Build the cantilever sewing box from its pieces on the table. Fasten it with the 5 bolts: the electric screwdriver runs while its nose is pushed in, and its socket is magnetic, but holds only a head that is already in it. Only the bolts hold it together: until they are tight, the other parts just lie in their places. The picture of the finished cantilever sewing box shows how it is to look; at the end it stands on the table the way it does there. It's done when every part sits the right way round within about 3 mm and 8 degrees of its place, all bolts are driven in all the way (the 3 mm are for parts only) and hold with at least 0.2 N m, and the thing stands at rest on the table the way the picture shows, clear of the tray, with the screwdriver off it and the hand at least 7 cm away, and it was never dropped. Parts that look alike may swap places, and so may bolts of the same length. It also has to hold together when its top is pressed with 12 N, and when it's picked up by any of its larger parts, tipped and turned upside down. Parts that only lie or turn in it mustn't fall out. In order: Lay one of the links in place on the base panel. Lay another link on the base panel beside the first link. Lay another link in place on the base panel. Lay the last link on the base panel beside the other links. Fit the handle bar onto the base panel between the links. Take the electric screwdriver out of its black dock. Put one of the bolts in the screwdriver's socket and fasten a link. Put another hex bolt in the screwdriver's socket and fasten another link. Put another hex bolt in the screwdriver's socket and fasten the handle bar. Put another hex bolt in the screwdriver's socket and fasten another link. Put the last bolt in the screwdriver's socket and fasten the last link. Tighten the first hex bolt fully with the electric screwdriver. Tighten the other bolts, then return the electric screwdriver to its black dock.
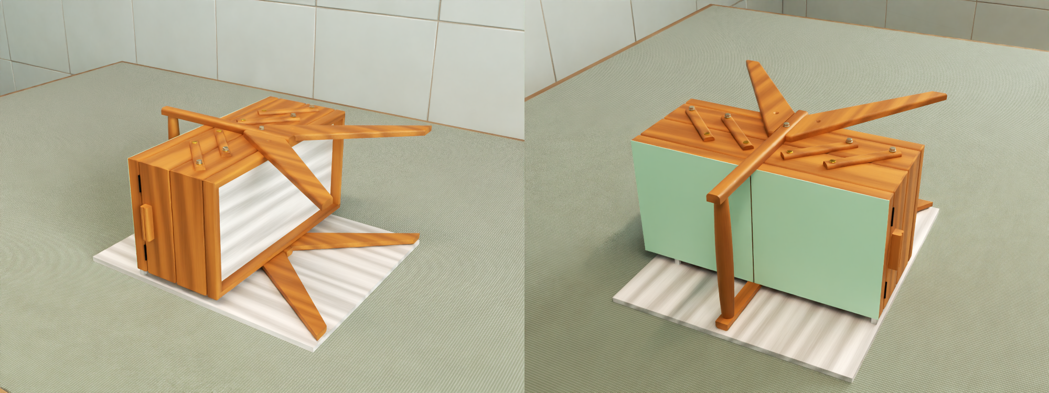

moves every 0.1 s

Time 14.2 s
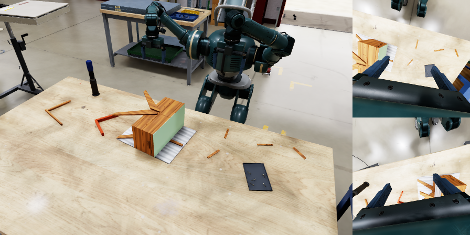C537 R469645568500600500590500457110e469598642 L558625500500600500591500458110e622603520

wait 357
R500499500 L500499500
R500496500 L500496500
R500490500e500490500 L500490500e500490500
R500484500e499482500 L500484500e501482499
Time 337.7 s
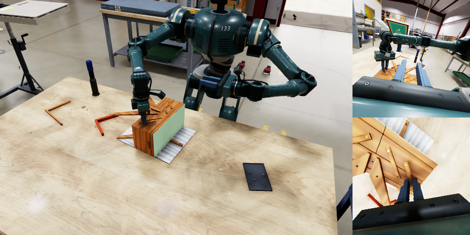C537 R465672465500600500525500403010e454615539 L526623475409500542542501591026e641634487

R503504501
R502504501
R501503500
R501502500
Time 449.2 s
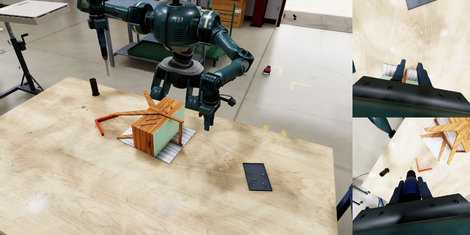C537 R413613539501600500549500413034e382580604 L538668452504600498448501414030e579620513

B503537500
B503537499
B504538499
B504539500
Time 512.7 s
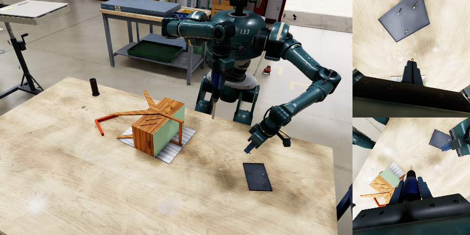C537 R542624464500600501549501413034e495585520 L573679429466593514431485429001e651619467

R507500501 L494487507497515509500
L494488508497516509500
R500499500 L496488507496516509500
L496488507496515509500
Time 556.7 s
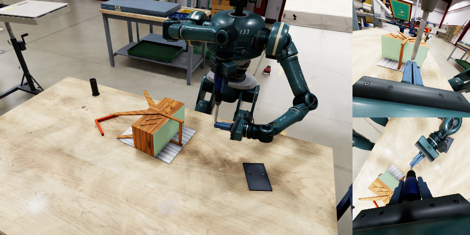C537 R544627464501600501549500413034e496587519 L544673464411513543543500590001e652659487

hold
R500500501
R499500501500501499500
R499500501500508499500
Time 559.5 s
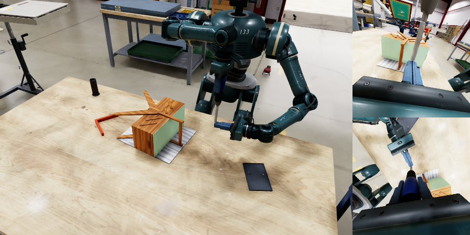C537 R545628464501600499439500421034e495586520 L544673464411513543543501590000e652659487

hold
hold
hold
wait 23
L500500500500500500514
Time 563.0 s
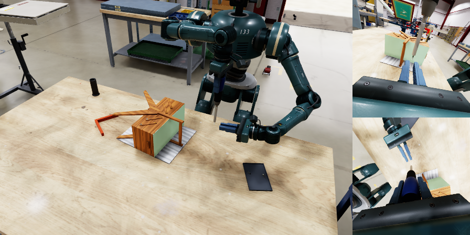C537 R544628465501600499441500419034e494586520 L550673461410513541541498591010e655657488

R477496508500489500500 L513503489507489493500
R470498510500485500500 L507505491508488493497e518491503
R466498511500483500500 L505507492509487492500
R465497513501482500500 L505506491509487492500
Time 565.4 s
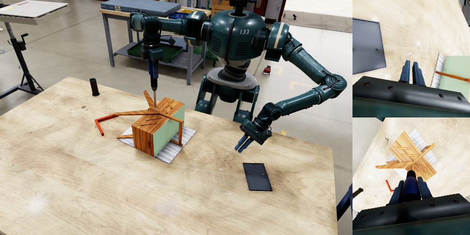C537 R476625488501600501549500413034e455589558 L568690439442577473420452534008e668631479

L506506494509487492500
L507507495509487492500
L508507495508487492500
L508506495508487492500
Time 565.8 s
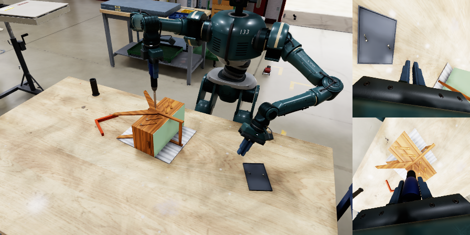C537 R476625488501600501549500413034e455589558 L571693436460588474409460508008e664632476

L509506494509487492500
L509506495509487492500
L509506495509487492500
L508506496509487492500
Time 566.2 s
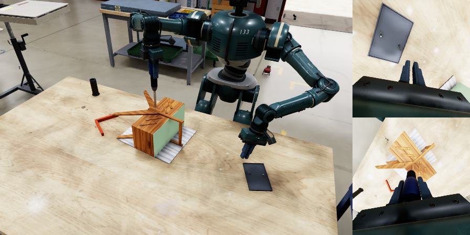C537 R476625488501600501549500413034e455589558 L575696434475595480405472484008e658633473

L507506496509487492500
L507506496509488491500
L507505496509488491500
L507504496508487492500
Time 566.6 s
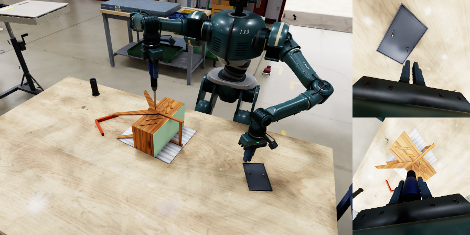C537 R476625488501600501549500413034e455589558 L578698432491599490408488463008e651633470

L506506496508487492500
L506509496508488493500
L504513497505492495500
L502516499
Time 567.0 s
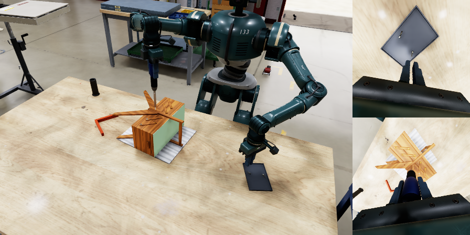C537 R476625488501600501549500413034e455589558 L580703431501600499414500449008e644635469

L501512500
L501504501500500500500
hold
L500500500
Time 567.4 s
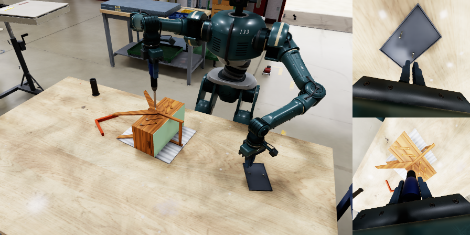C537 R476625488501600501549500413034e455589558 L581705431501600499414500449008e643636469

hold
hold
hold
hold
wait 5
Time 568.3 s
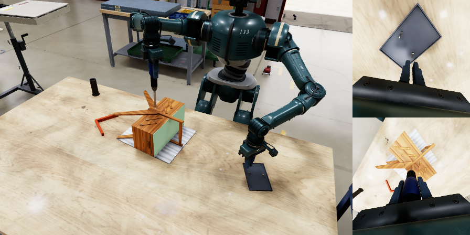C537 R476625488501600501549500413034e455589558 L581705431501600499414500449008e643636469

hold
hold
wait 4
R501501500
R502503500
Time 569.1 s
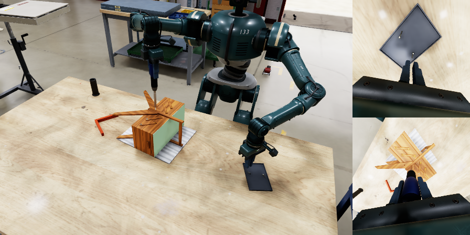C537 R476626488501600501549500413034e455589558 L581705431501600499414500449008e643636469

R502504501
R501503501
R500502500
hold
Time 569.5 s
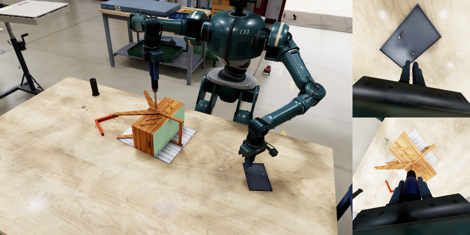C537 R476627489501600501549500413034e455590558 L581705431501600499414500449008e643636469

R500501500
hold
R500500499
hold
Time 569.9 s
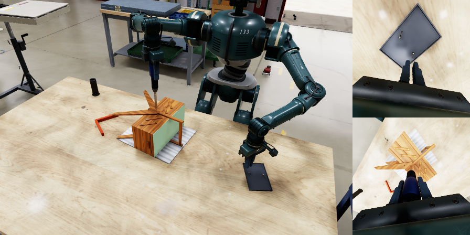C537 R476627488501600501549500413034e455590558 L581705431501600499414500449008e643636469

R501500500
R501500501
R500500501
R499500501500500500500
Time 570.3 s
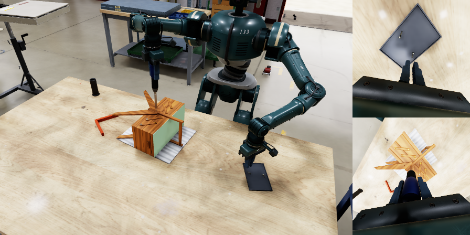C537 R477627489501600501549500413034e455590558 L581705431501600499414500449008e643636469

R499499500
hold
R499500499
hold
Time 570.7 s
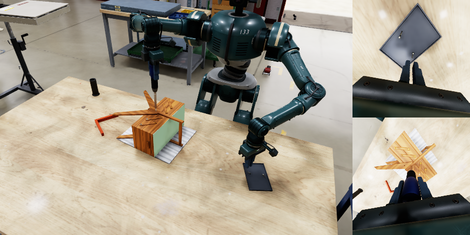C537 R476627488501600501549500413034e455590558 L581705431501600499414500449008e643636469

R500500499
R501500500
hold
hold
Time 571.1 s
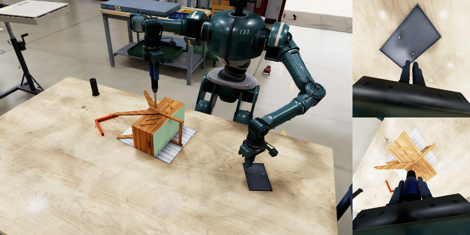C537 R476628488501600501549500413034e455590558 L581705431501600499414500449008e643636469

hold
hold
Re499526492
hold
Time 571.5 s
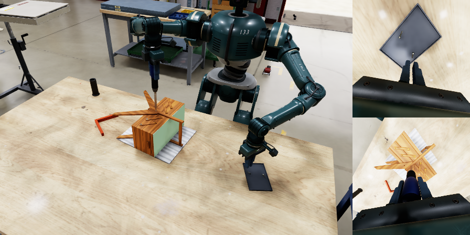C537 R477627488501600501549500413034e454595556 L581705431501600499414500449008e643636469

hold
R500501500
R500503500
R499504500
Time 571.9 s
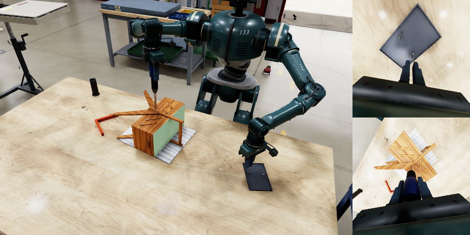C537 R476629488501600501549500413034e454597556 L581705431501600499414500449008e643636469

R500505500
R500505501
R500505501
R500506500 L500500500
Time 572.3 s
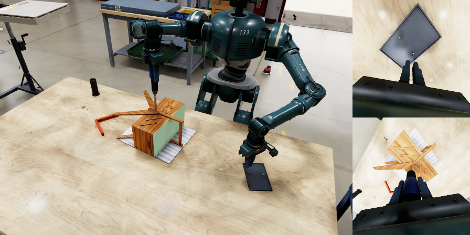C537 R476630489501600500549500413034e454598556 L581705431501600499414500449008e643636469

R500506499
R500505500
hold
R499505500
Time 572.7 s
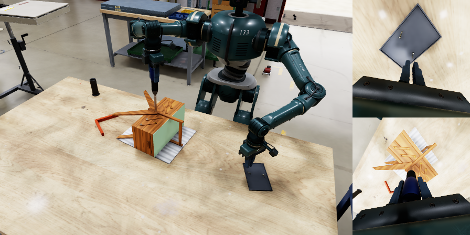C537 R476631489500600500549500413034e454598556 L581705431501600499414500449008e643636469

hold
R500506500
hold
hold
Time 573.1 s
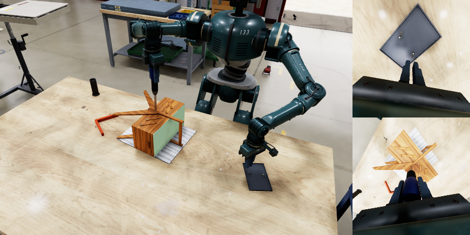C537 R476631489500600500549500413034e454598556 L581705431501600499414500449008e643636469

R499505500
hold
R500506500
hold
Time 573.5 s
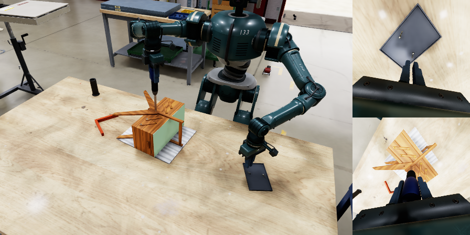C537 R476631489500600500549500413034e454599556 L581705431501600499414500449008e643636469

hold
hold
R499506499
hold
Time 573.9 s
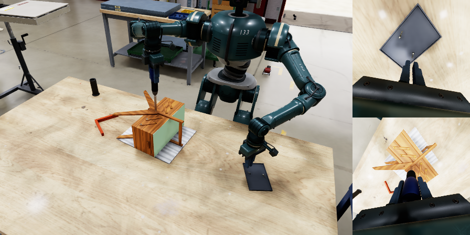C537 R476631488501600501549500413034e454599556 L581705431501600499414500449008e643636469

R500506500
hold
R499506500
hold
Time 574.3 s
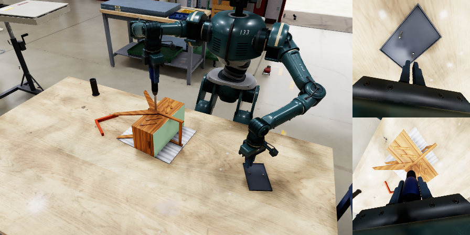C537 R476631489501600500549500413034e454599556 L581705431501600499414500449008e643636469

R500506500
hold
hold
hold
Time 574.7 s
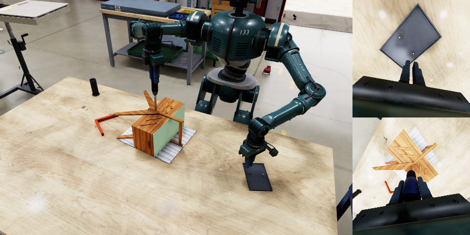C537 R476631489500600500549500413034e454599556 L581705431501600499414500449008e643636469

hold
R499506500
hold
hold
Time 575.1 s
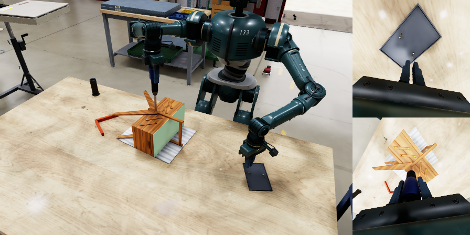C537 R476632489501600500549500413034e454599556 L581705431501600499414500449008e643636469

hold
R500506500
hold
hold
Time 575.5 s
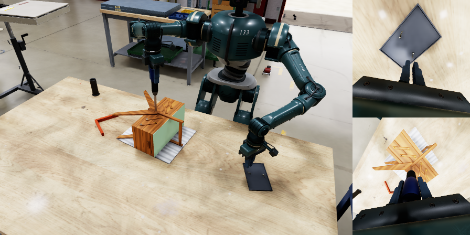C537 R476632489500600500549500413034e454599556 L581705431501600499414500449008e643636469

hold
R499506500
hold
R500506500
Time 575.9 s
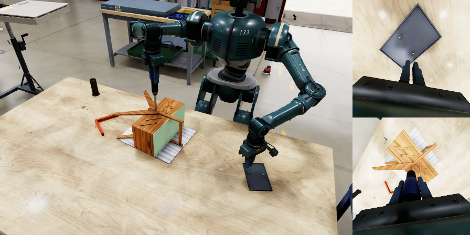C537 R476632489501600500549500413034e454599556 L581705431501600499414500449008e643636469

R500506500
hold
hold
hold
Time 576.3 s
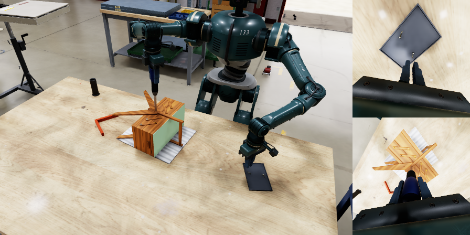C537 R476632489500600500549500413034e454599556 L581705431501600499414500449008e643636469

R500506500
hold
hold
R499506500
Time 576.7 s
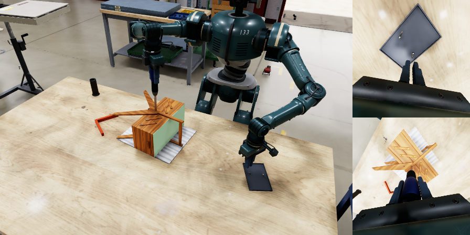C537 R476632489500600500549500413034e454599556 L581705431501600499414500449008e643636469

hold
hold
R500506500
hold
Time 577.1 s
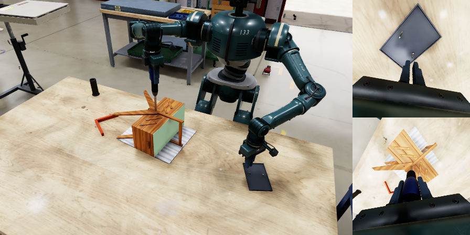C537 R476632489500600500549500413034e454599556 L581705431501600499414500449008e643636469

R500506500
hold
hold
hold
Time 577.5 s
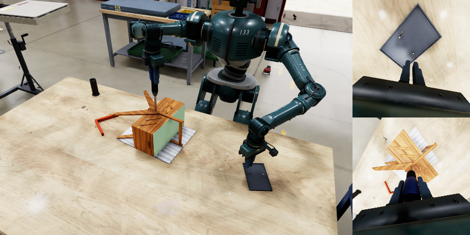C537 R476632489500600500549500413034e454599556 L581705431501600499414500449008e643636469

R500506500
hold
hold
Re502532491
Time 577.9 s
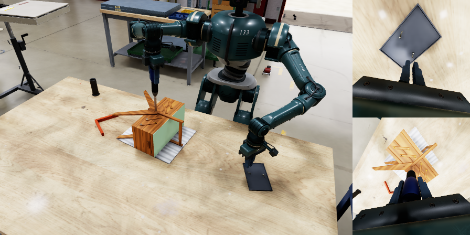C537 R476632489500600500550500413034e454599556 L581705431501600499414500449008e643636469

Le499496499
R499506500
R499501500
R499497500
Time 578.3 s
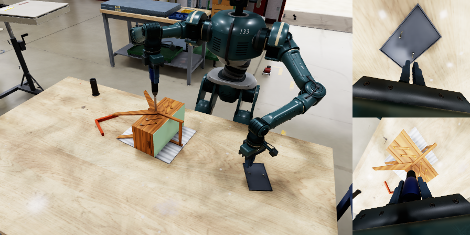C537 R476631489501600500549500413034e454606554 L581705431501600499414500449008e643635469

R499495500e499492502
R499493501 Le499500500
Re500493501
hold
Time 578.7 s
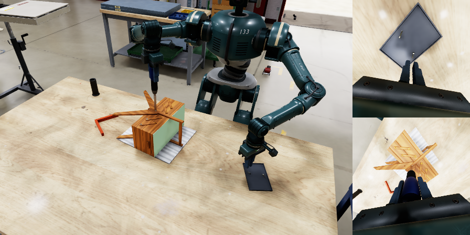C537 R476630489501600501549500413034e454604554 L581705431501600499414500449008e643636469

hold
hold
hold
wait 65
L500500500501499500503
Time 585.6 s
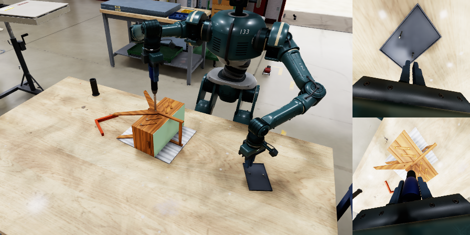C537 R476630489501600501549500413034e454603555 L581705431501600499414500449008e643635469

L500500500502497502500
L500501499503494503500
L501502499505490505500
L501503499507488507500
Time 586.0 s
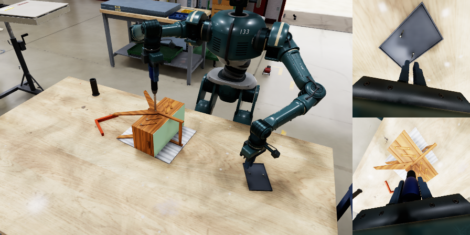C537 R476630489501600501549500413034e454603555 L580705431496600504419499441011e644636469

L502503498507487507500
L501503498507487507500
L500503498507487507500
L501502497507487507500
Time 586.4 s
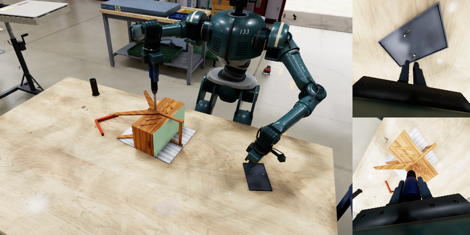C537 R476630489501600501549500413034e454603555 L581707430483598513433498426011e646638471

L501502497507487507500
L500504498506489506500
L500508499504493504500
L500512499502496502500
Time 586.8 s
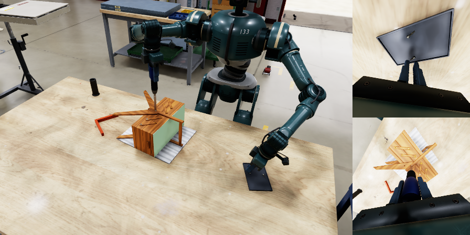C537 R476630489501600501549500413034e454603555 L581709429472594518446500416011e646640472

L500510500
L500506500
L500504500
hold
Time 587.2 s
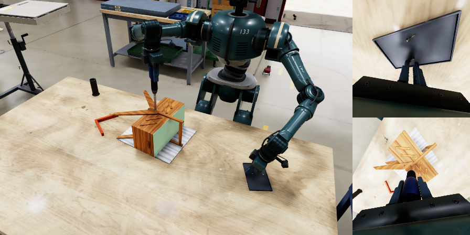C537 R476630489501600501549500413034e454603555 L581712429471594518447500415011e645642472

L500500501
L500500501500500500489
hold
L500500500
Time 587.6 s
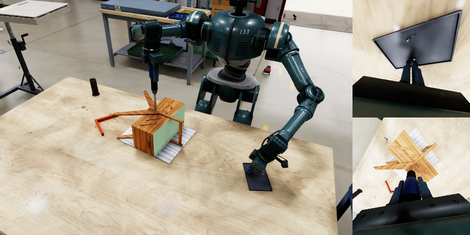C537 R476630489501600501549500413034e454603555 L581712429472594518447500415002e646642473

hold
hold
L503499499
L505499498
